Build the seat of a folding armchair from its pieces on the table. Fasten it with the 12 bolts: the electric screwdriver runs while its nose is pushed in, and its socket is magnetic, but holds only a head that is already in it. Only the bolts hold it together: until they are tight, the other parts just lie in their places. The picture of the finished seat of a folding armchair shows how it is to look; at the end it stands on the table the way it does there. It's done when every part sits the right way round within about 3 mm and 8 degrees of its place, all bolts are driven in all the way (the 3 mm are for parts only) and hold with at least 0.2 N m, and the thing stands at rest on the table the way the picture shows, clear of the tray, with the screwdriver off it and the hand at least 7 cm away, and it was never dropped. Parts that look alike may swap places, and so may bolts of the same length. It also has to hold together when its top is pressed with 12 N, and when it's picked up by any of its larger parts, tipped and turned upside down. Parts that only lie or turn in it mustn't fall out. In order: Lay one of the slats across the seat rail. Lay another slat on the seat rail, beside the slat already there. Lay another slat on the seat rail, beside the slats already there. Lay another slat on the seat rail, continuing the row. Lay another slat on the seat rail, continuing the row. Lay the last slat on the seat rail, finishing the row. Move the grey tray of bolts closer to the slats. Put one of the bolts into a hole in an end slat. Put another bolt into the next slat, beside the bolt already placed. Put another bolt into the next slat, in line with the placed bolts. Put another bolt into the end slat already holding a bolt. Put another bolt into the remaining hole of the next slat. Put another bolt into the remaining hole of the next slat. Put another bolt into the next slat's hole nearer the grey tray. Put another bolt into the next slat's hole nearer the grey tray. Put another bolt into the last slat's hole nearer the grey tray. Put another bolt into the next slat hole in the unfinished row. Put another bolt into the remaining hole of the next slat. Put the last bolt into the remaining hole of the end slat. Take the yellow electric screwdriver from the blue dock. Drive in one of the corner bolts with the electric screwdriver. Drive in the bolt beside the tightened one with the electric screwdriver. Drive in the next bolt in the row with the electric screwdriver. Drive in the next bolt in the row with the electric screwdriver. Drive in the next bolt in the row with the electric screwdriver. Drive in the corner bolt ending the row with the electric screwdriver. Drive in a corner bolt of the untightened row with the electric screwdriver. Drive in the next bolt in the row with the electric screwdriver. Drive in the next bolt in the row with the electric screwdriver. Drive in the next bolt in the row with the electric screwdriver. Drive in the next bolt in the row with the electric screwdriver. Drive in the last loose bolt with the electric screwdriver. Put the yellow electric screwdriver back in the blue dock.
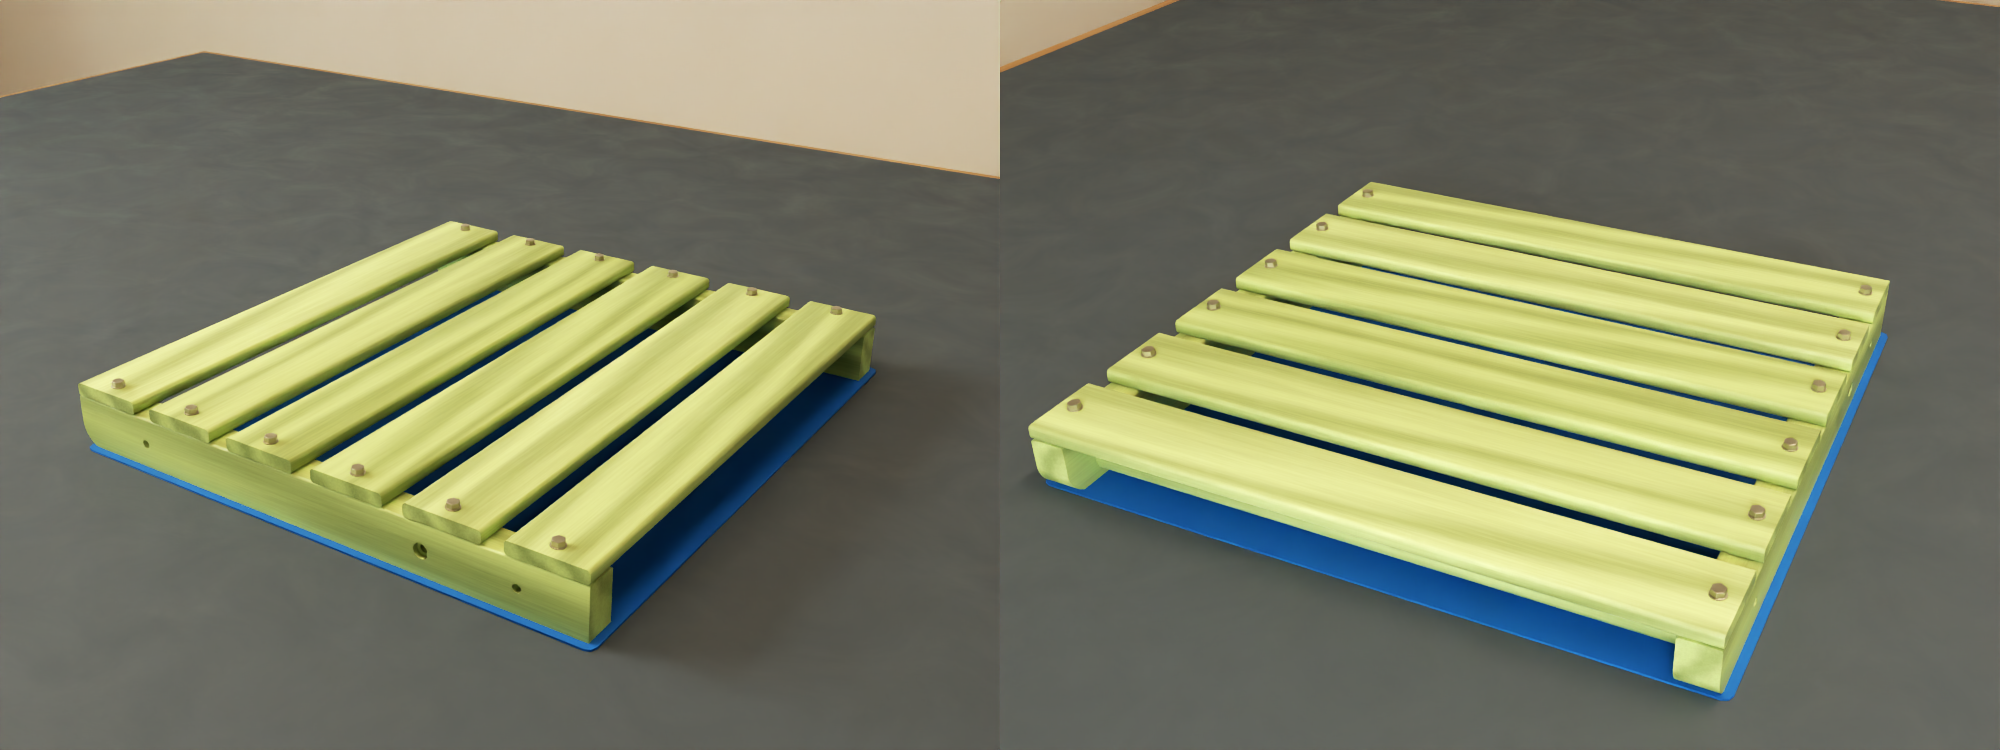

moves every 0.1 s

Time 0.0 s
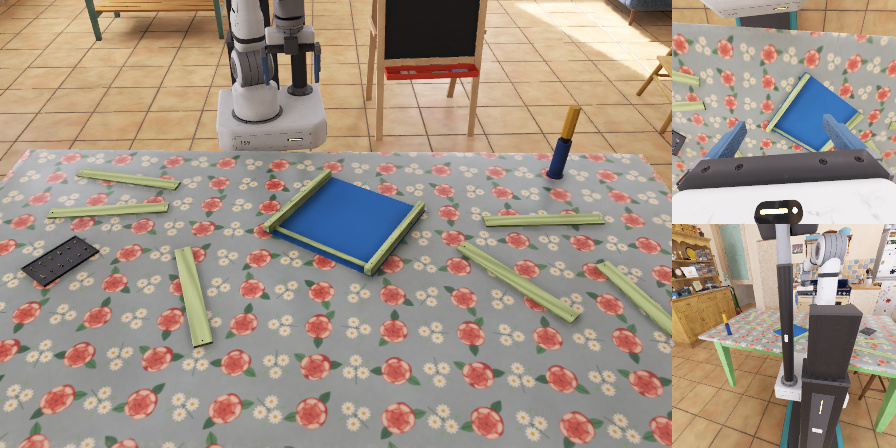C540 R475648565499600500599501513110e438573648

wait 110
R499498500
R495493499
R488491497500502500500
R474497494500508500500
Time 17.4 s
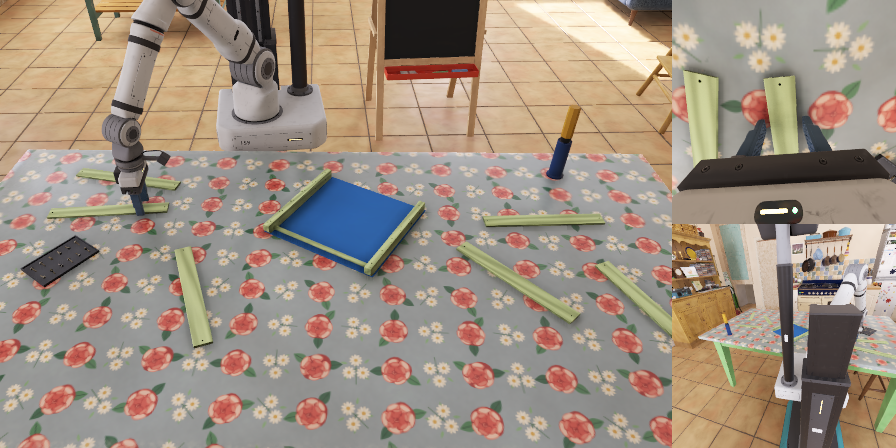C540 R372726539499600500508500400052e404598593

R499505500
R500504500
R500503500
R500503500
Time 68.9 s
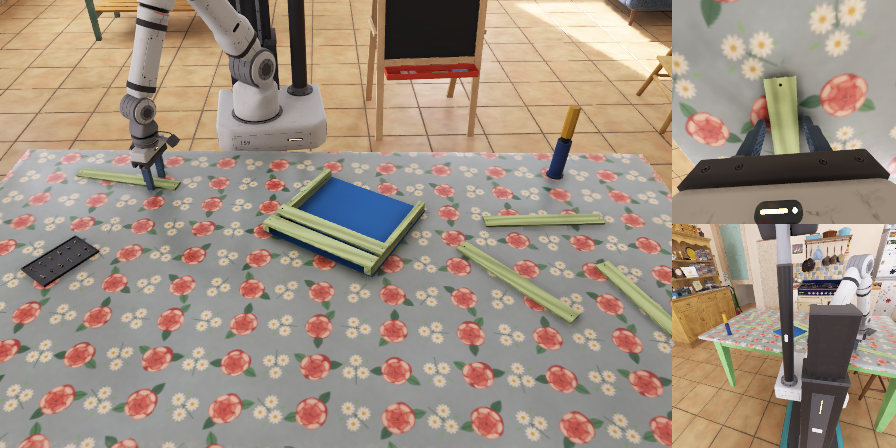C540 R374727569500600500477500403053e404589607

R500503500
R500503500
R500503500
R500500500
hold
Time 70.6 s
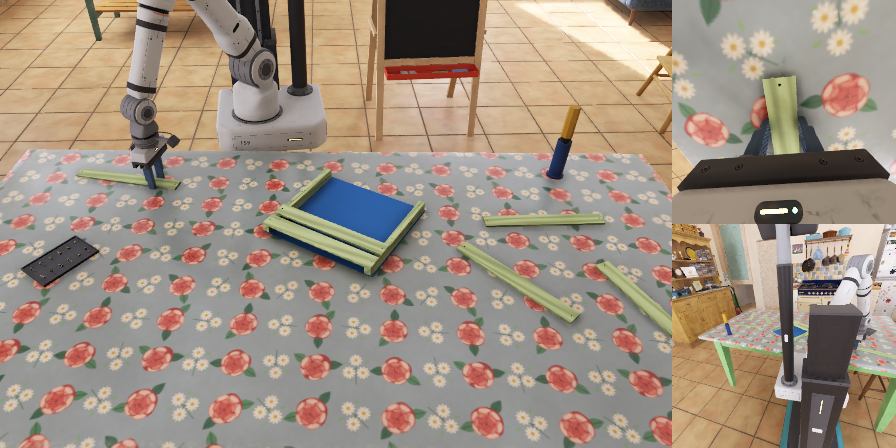C540 R374727569500600500477500403039e404589607

hold
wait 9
R500497499
R502490498
R508483496
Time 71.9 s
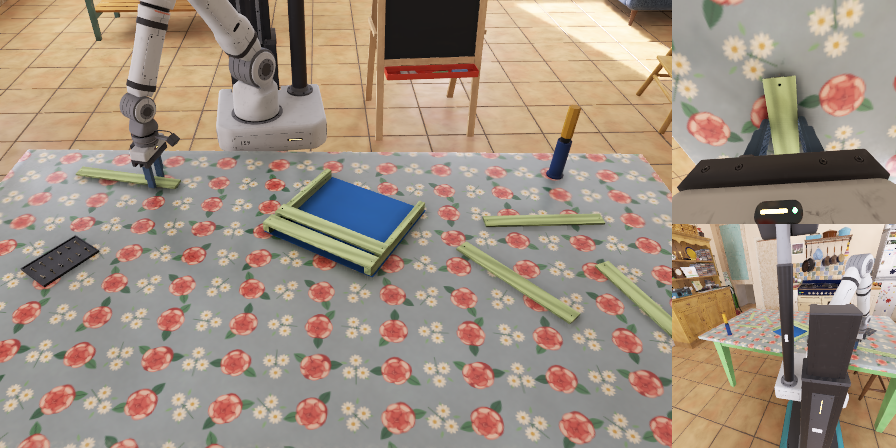C540 R374726569500600500477500403039e405588608

R521477492500501500500
R534476487
R543480483500502500500
R547485481500503500500
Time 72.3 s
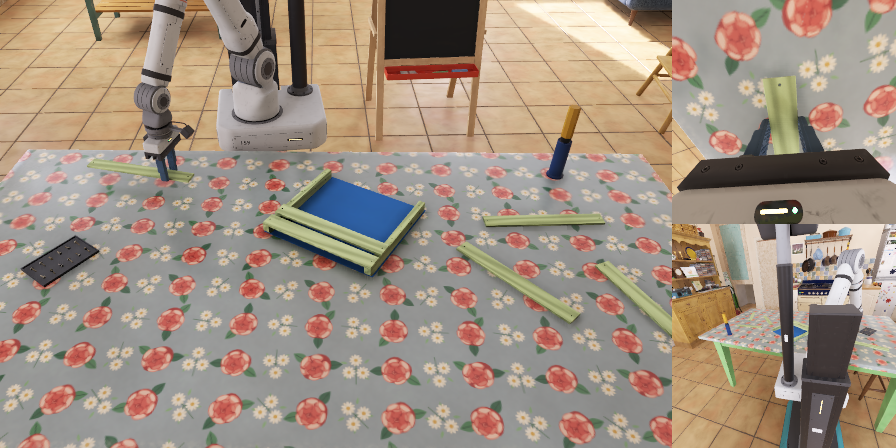C540 R388716563499600500475500403039e415583612

R548489480500503499500
R549490480500503499500
R550491480500503499500
R550492479499503500500
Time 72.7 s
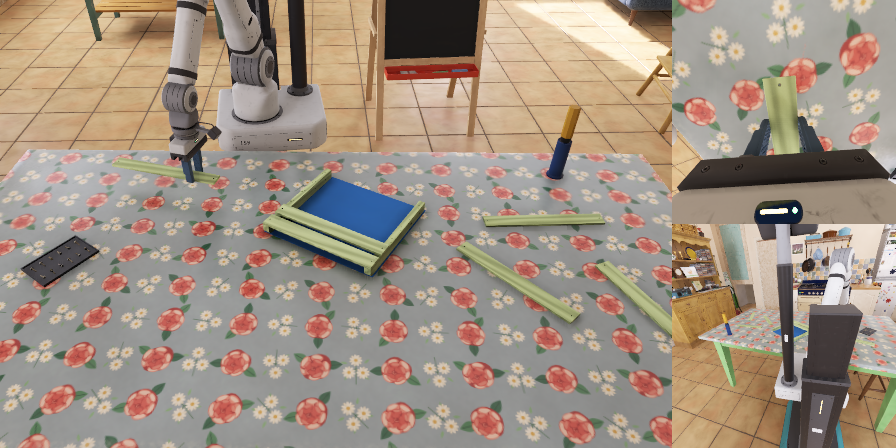C540 R408712555499600500471500404039e425581611

R550493479499503500500
R550495479500503499500
R551496479500503499500
R552497477500503499500
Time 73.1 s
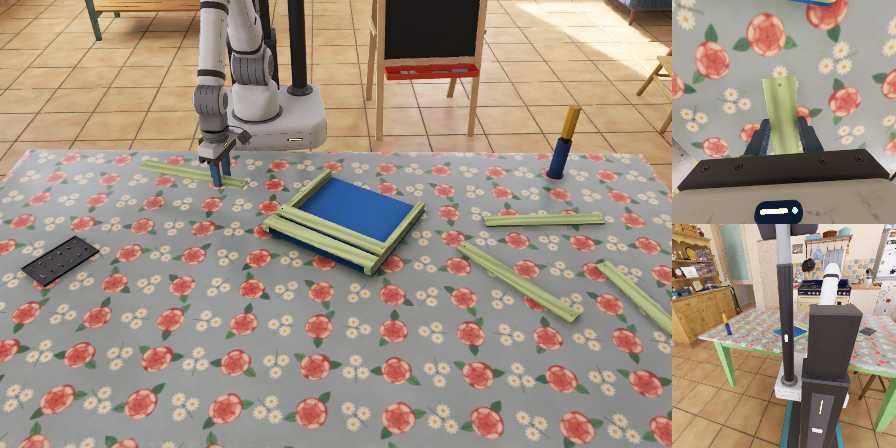C540 R429710547499600500466499406039e433582609

R551497478500503499500
R550498478500504499500
R549497478499504499500
R550497477500504500500
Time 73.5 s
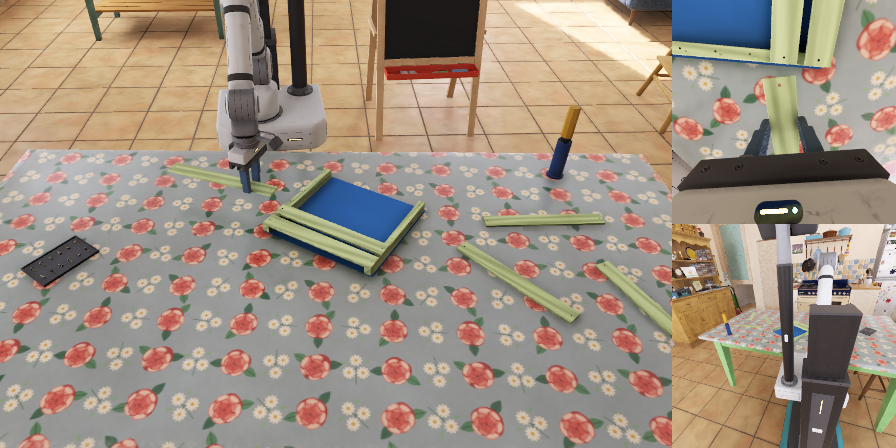C540 R449709538500600499462499408039e441584605

R551498477500503500500
R551499478500503499500
R550499480499503499500
R549499480499504499500
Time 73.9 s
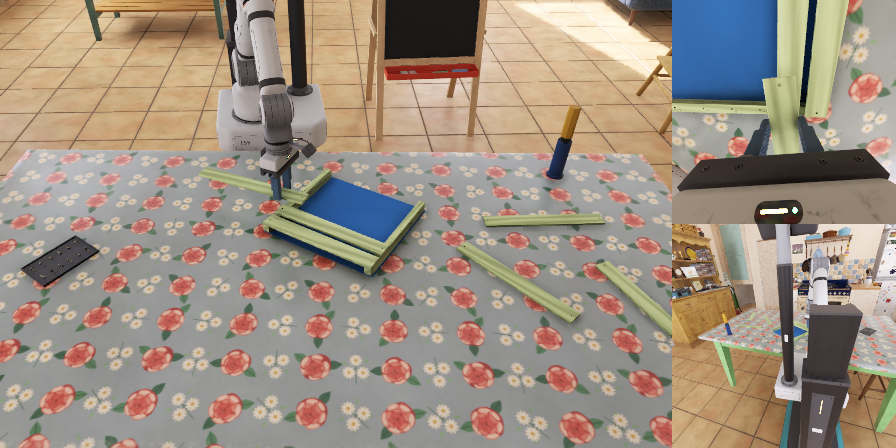C540 R470708530500600499457499410039e450588599

R549500479500504500500
R549500479500503500500
R550501479500503499500
R551501479500503499500
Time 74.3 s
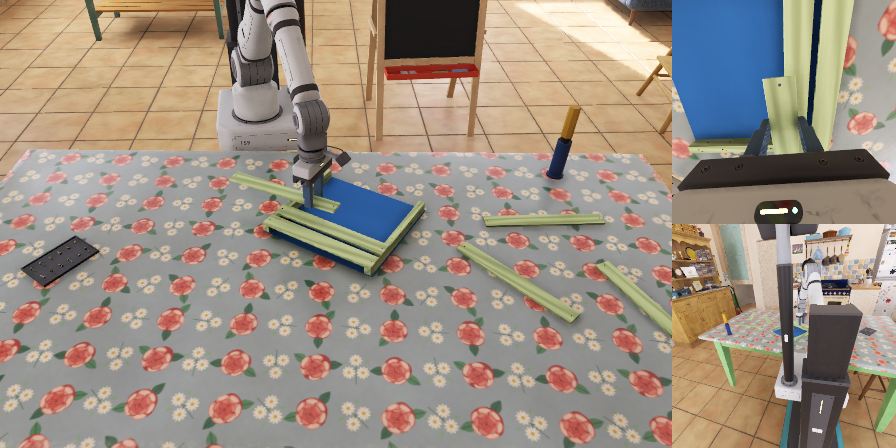C540 R490708522500600499453499412039e460594592

R551503479500503500500
R550503480499502500500
R547503481499502499500
R543503482500502499500
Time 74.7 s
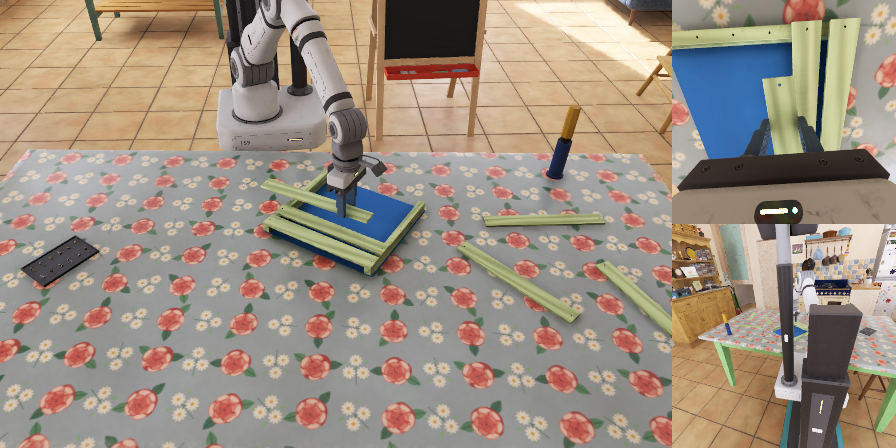C540 R508709515500600499450499413039e470603586

R535505485500502500500
R528506488
R520505492499501500500
R515505494500501499500
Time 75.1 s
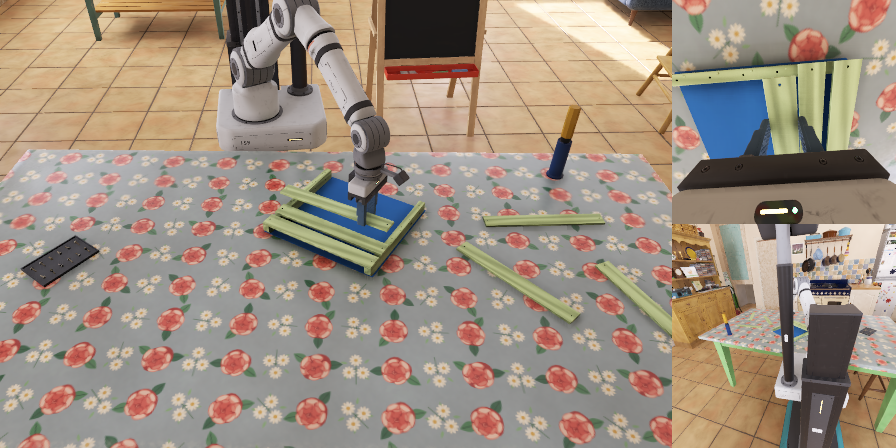C540 R520712509500600499448499414039e477611582

R510506496
R507506498
R504506499
R502505500
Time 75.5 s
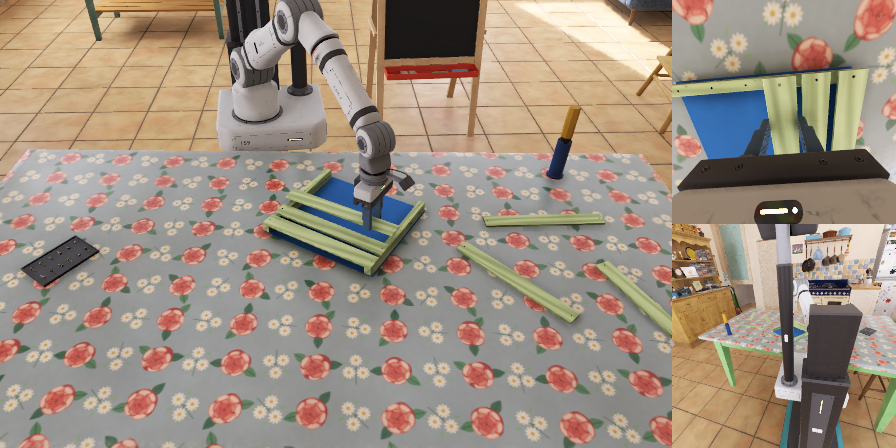C540 R524715508500600499448499415039e479614580

R500503500
R500502500
R500502500
hold
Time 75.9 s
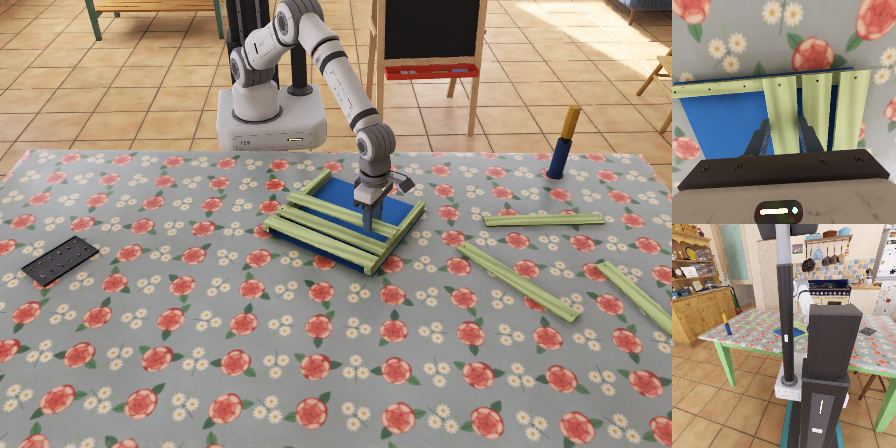C540 R524716508501600499448499415039e480615580

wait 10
R500500501
R500503501
R500505501
R500506501500501500500
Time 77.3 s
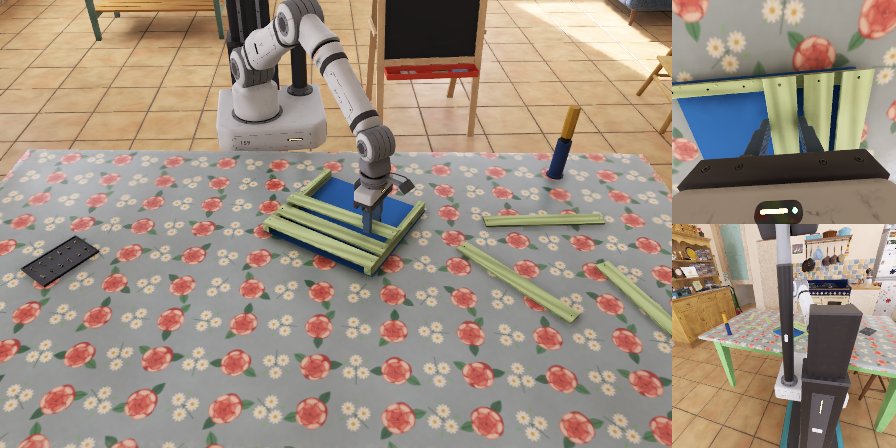C540 R524717509501600499448499415039e480615580

R500505501
R500504501
R499504500
R499503500
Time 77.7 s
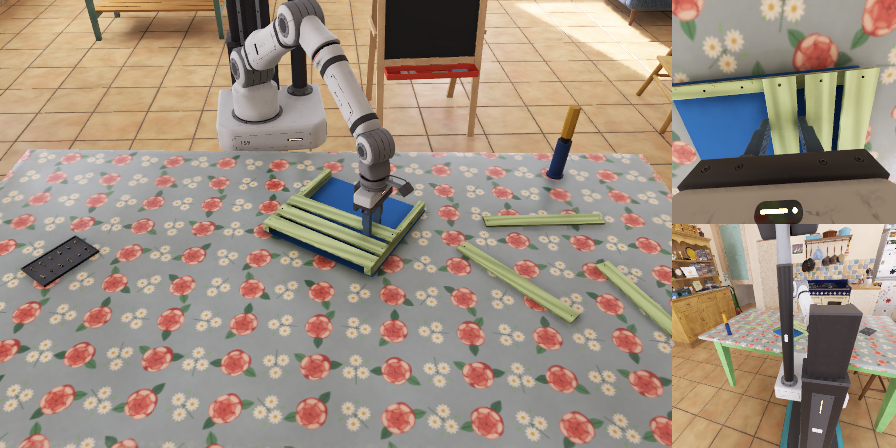C540 R523719509501600499447499415039e480616579

R500503500
R500503501
R500503501
R500502500
R500499500
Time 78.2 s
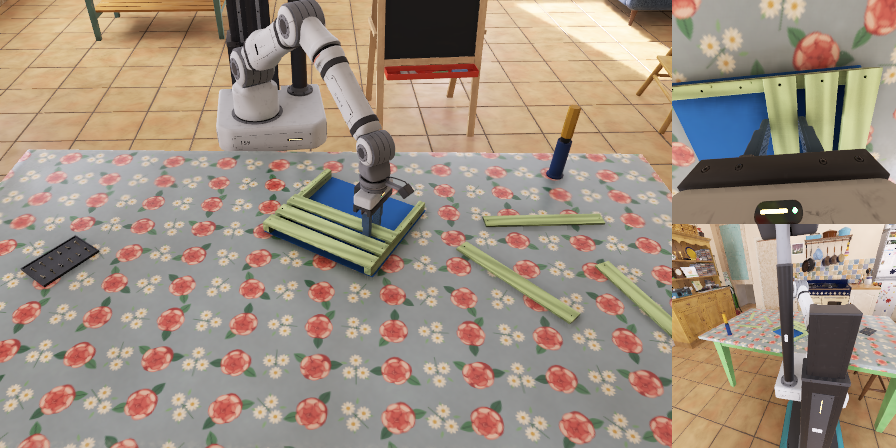C540 R523720509500600499447499415039e480616579

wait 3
R500500500
hold
hold
R500500501
R500501501
R500501501500501500500
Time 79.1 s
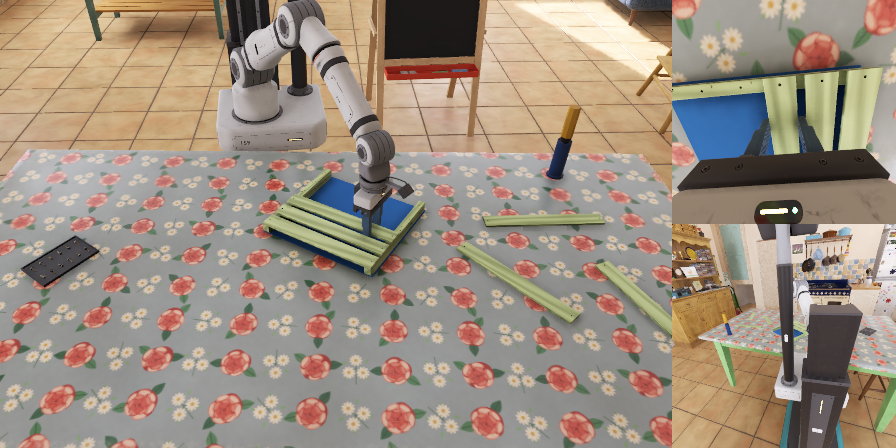C540 R523720509500600499447499415039e480616579

hold
R501502500
hold
R500501500500499500500
hold
R499501501
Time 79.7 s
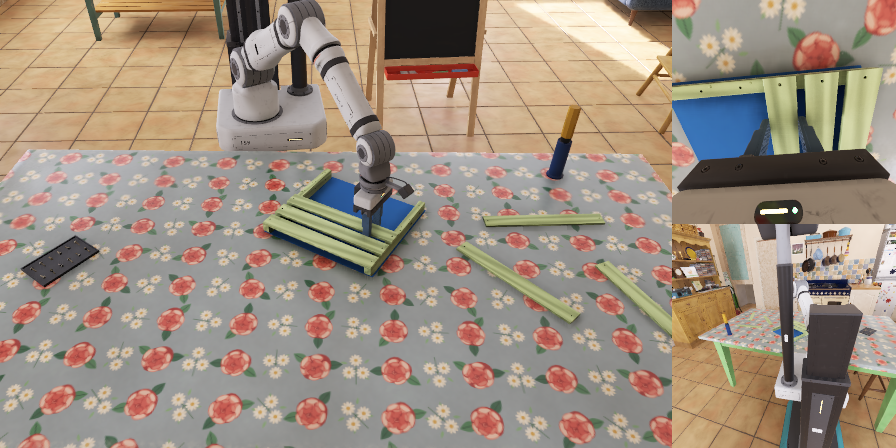C540 R523720509500600499447499415039e480617579

hold
R500501501500500500500
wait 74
R500501501500500500514
hold
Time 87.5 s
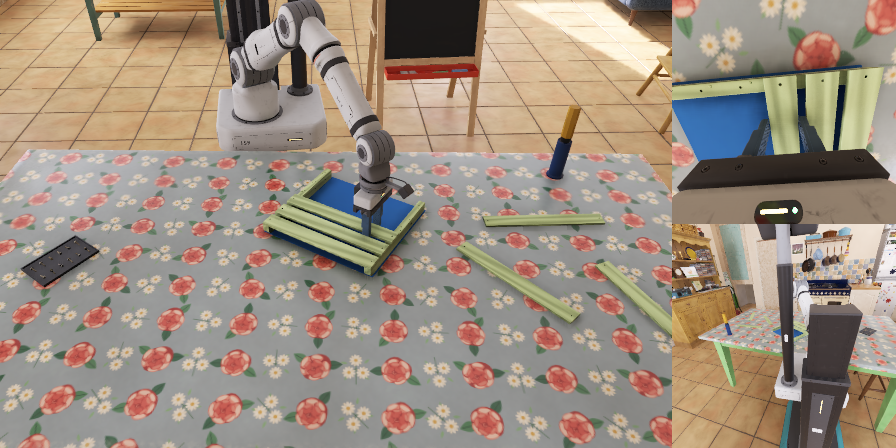C540 R524720509500600499447499415046e480616579

R499500501
R493499501500500500491
R488498504
R484497507
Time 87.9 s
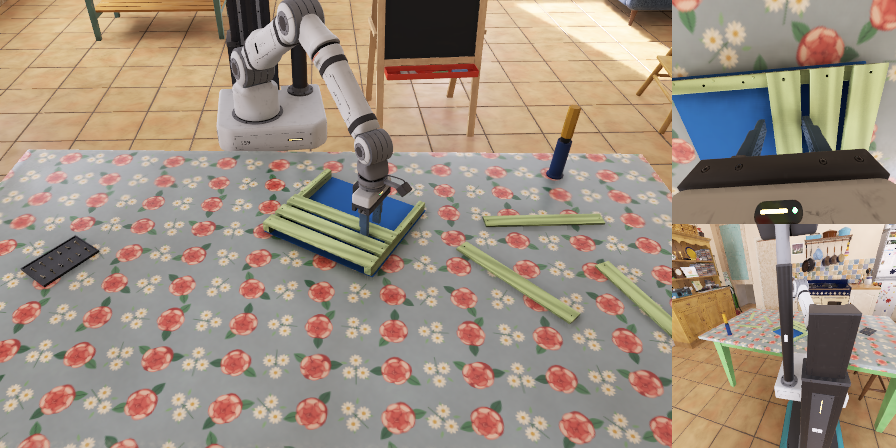C540 R523720511501600499448500415052e480615580

R483495507
R489492507
R492488508
R496481507499500499500
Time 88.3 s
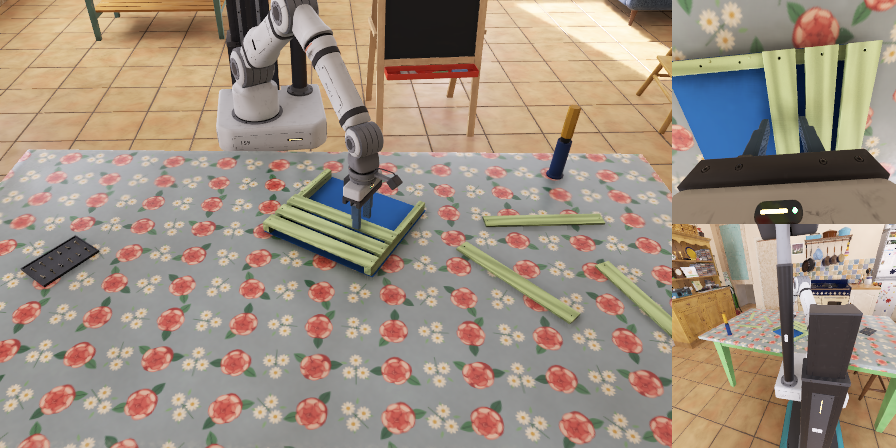C540 R517716514500600499447499415041e477610582

R502477513498499499500
R510475527498496500500
R514477540500494500500
R517482547501493500500
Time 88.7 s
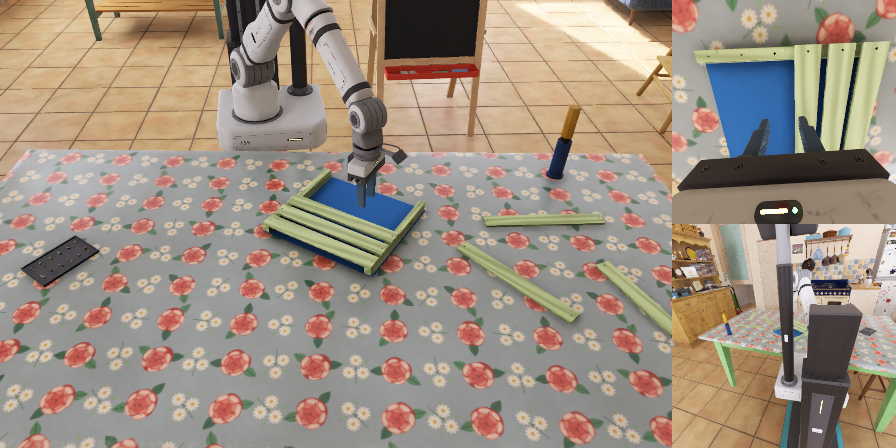C540 R520708523501600497451498413041e475601591

R516488549501493501500
R517491550501492501500
R516491550501491501500
R516493551501491500500
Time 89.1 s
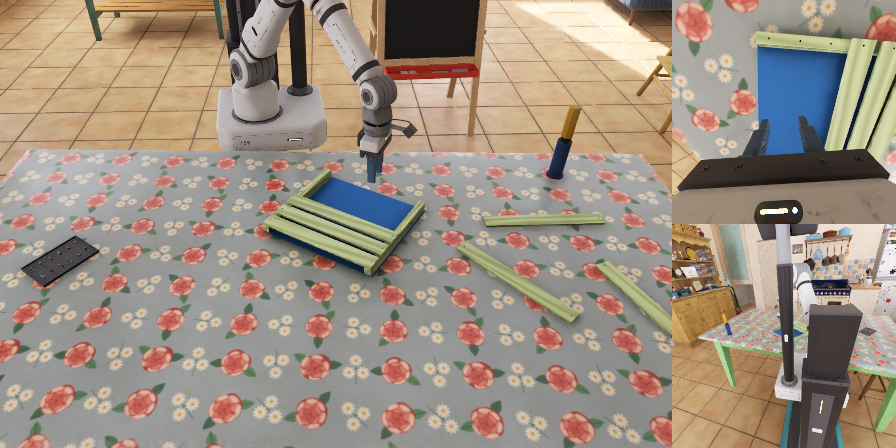C540 R527703545500600498463498407041e476593603

R517495552501490500500
R517495553501490500500
R516495553501490501500
R516496553501490500500
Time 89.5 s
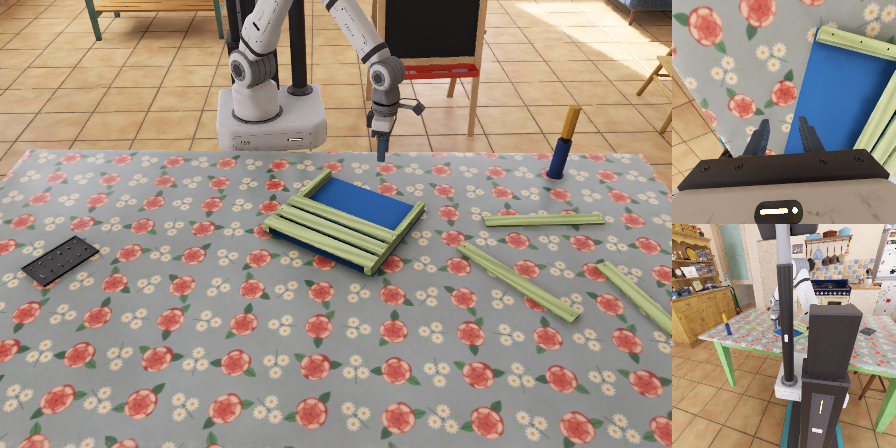C540 R534701567500600498476498403041e476588615

R515497550501489500500
R514497544500490500500
R512498537500491500500
R509499529501493500500
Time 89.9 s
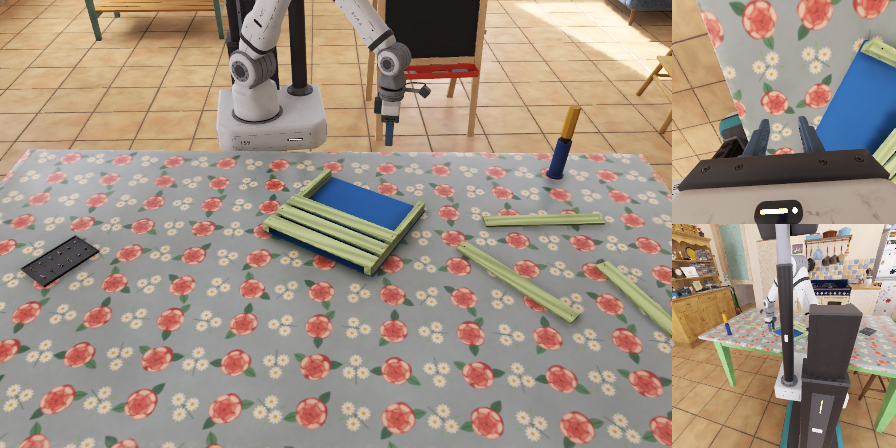C540 R539700583500600498488498401041e476585624

R505500522501495500500
R504500516501497500500
R504500513500497500500
R503500509
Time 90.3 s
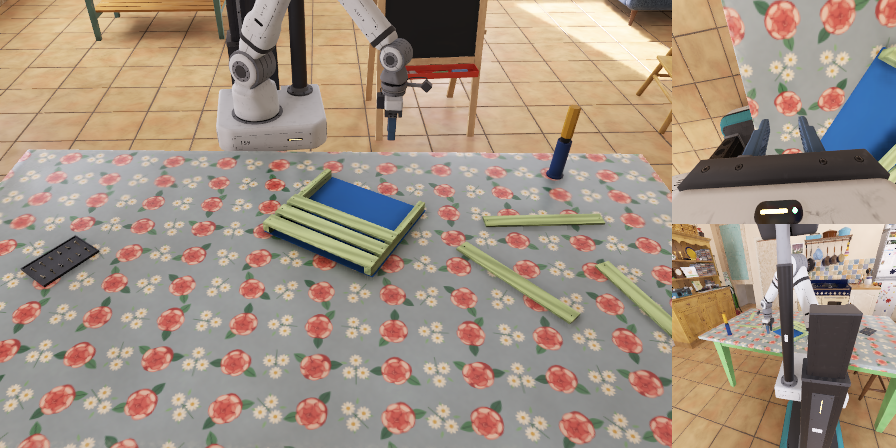C540 R541701591500600499495499400041e477584627

R501500507500498500500
R501500505
R501501504
hold
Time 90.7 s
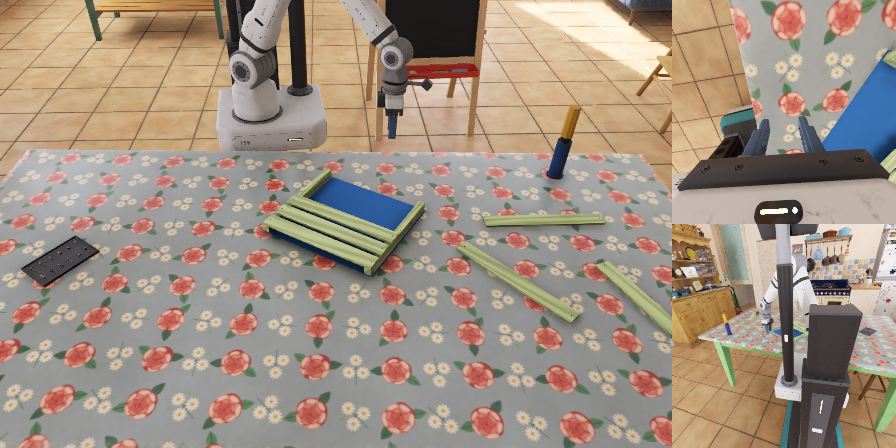C540 R541701593500600499496499400041e477584628

R500501501
hold
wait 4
R500499500
R500495500e501495500
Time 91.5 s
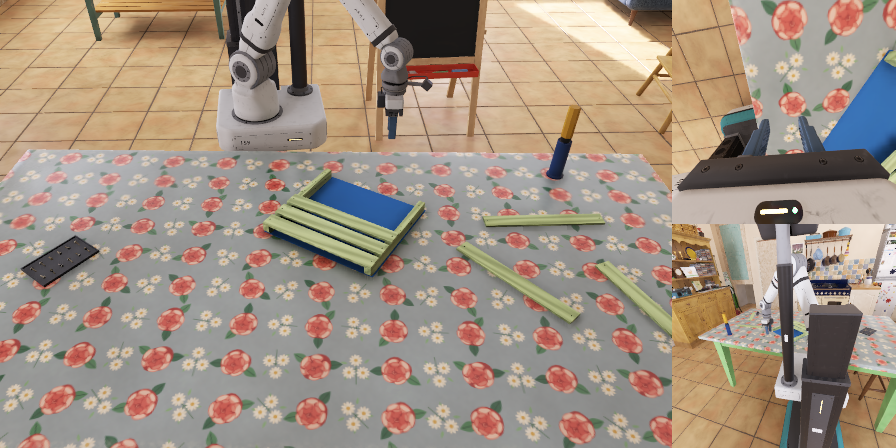C540 R541701593500600499496499400041e477584628

R500488500500499500500e501488500
R500480500e501480499
R500474501e501474499
R500469500e501469499
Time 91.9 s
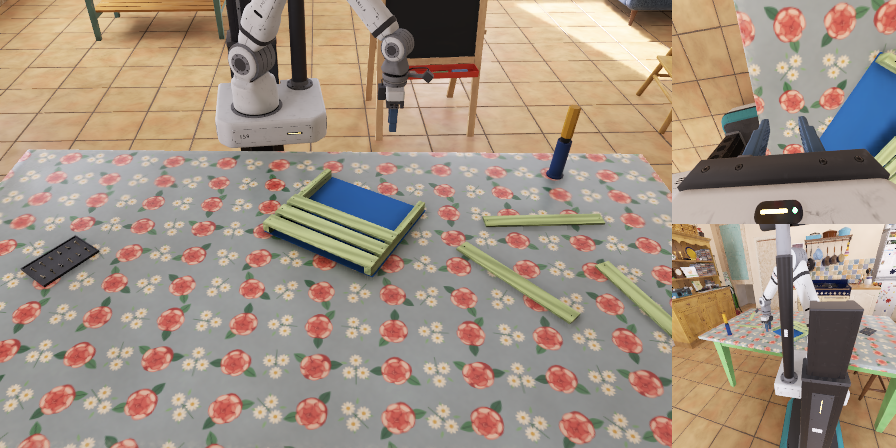C540 R541694593500600499497499400041e477577628

R500466500e502465499
R500465500e503462498
R500467500e505460497
R500470500e507461496
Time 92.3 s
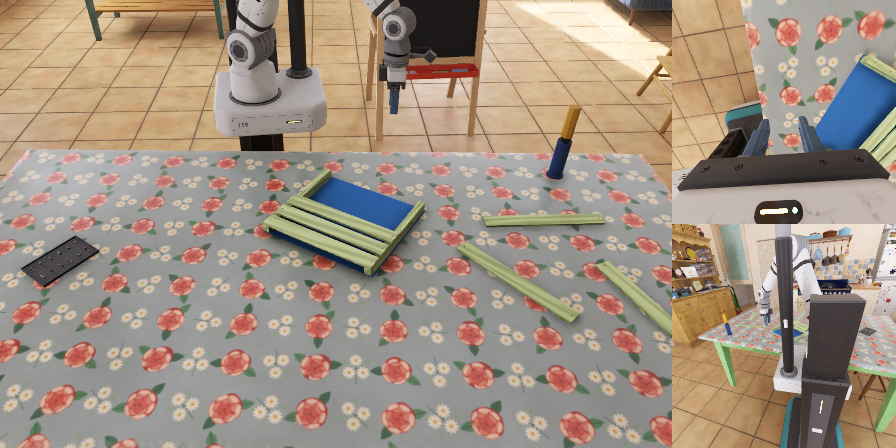C540 R541681593500600499497499400041e475566629

R500475500e508463495
R500482500e509469495
R499491501e509477495
hold
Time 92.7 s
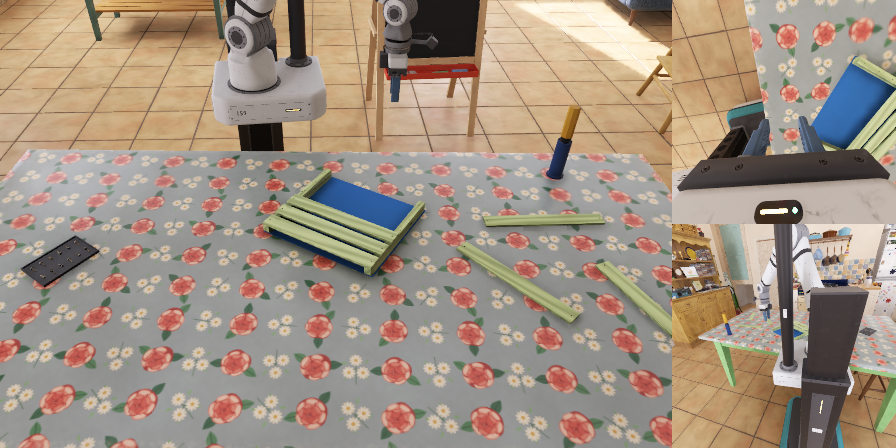C540 R541672593500600499497499400041e476556628

R500500500
hold
hold
hold
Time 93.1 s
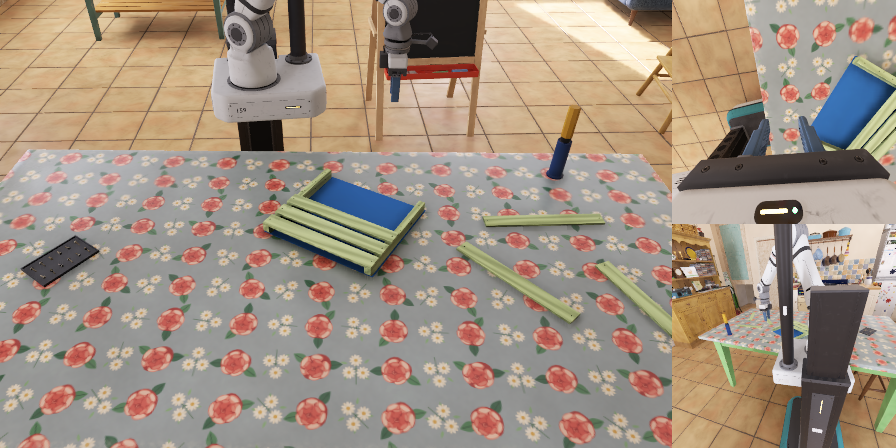C540 R541672593500600499497499400041e477555628

hold
B500500502
R501499502 B500500507
R504500506500499500500 B500500516
R508500512500497500500 B500500528
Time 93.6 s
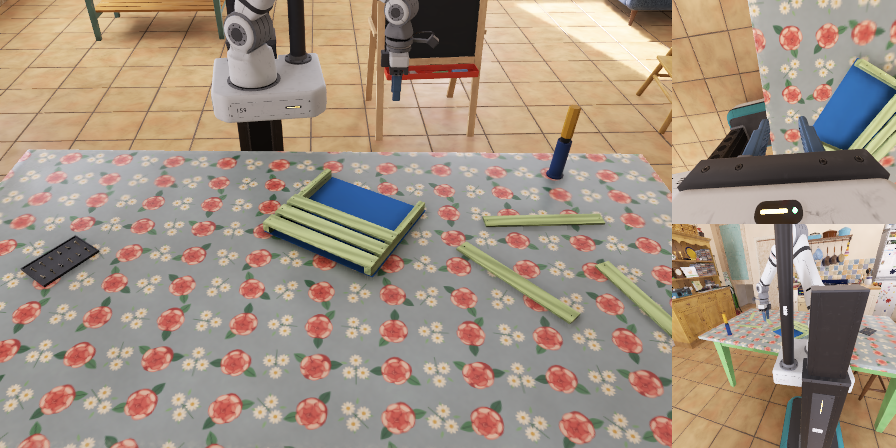C540 R542672594500600499498499400041e477555629

R511500517500495500500 B500500539
R512499520500495500500 B501501550
R511499520500495500500 B502501561
R511500521500495500500 B502501571
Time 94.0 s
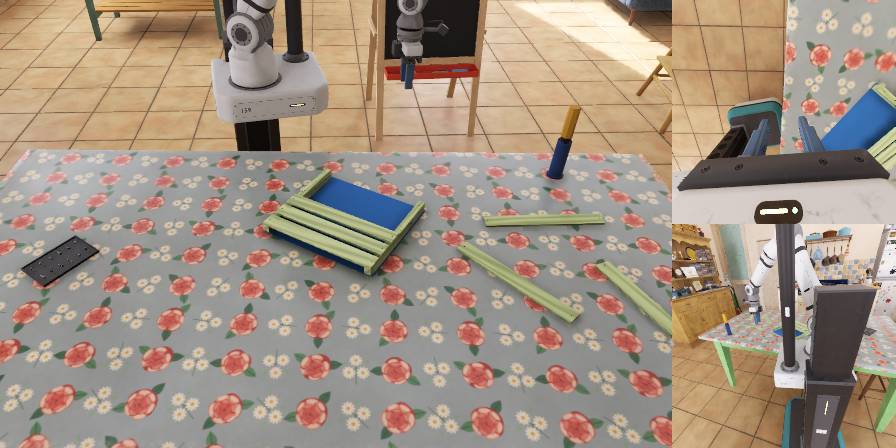C540 R552672614500600499515499401041e481556635

R510500521500495500500 B501501580
R508500522500495500500 B502502591
R508500520501495500500 B502502598
R505500519501495500500 B502502606
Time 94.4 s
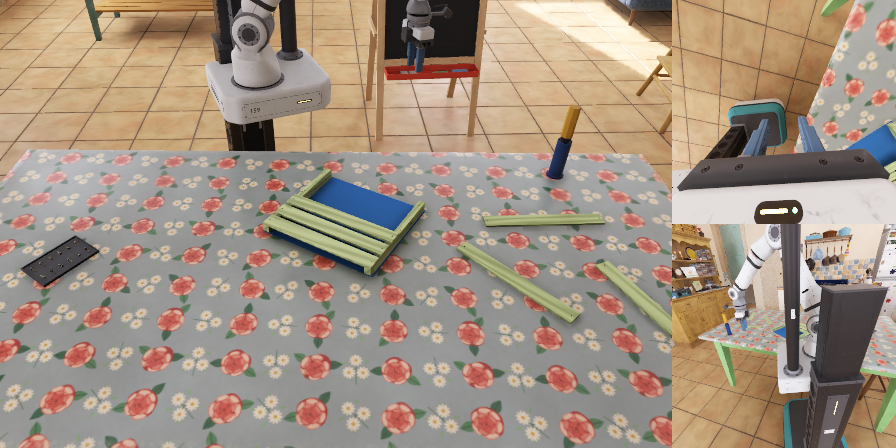C540 R561672644500600499539499408041e486556646

R503499518500496500500 B501503610
R503501515500497500500 B501504616
R502500514500497500500 B500504621
R499498512 B501506622
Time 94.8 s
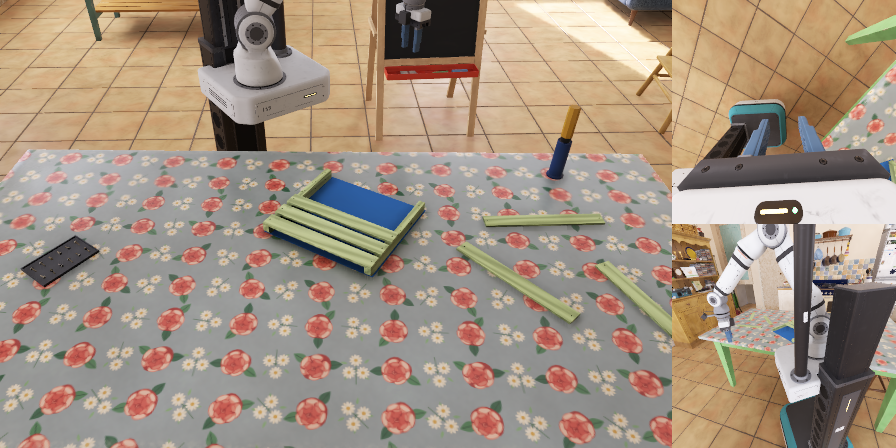C540 R560672681501600499564499423041e488557661

R502500508500498500500 B503508620
R504503502 B502504616
R497499496500500500500 B500503617
B504507617
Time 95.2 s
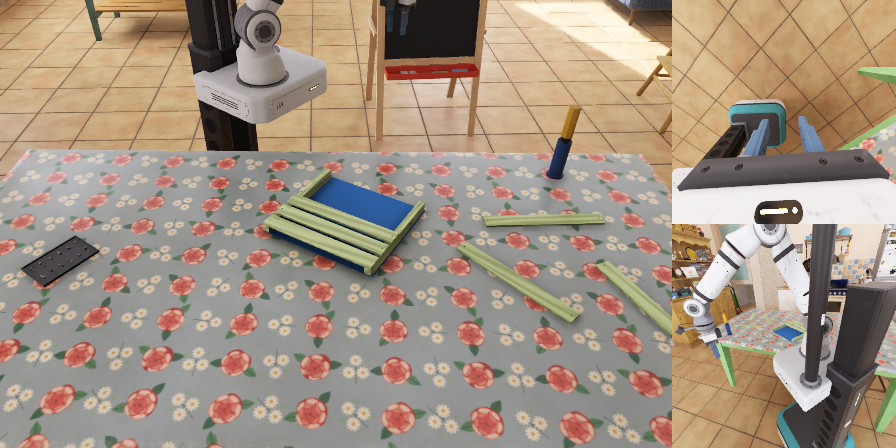C540 R551671714501600499582498443041e488557676

R506503500 B504506614
R505502494500502500500 B500500604
R496495488501502499500 B500502606
R504499493501502500500 B502505601
